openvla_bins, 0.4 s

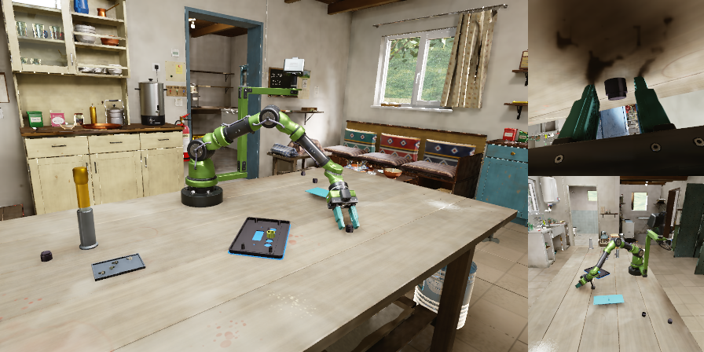R 285 164 1057, 11 84 -54, 98 -2 18, 42. Camera 438, 3 -97 -25

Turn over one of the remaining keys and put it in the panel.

128 128 128 128 128 128 14
